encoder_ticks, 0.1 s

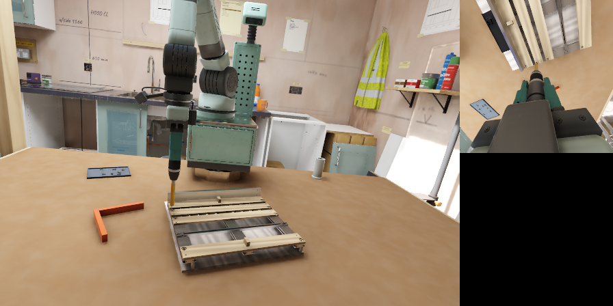R joints 32 32 22 119 -21 34 -93, 403 -128 959, 0 0 -100, 99 14 0, 31. Camera 1062 -43 1160, -96 8 -27, 5 99 11
2411,2409,2303,3397,1810,2430,990,31

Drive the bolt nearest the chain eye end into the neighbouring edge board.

2405,2412,2301,3397,1808,2427,996,0
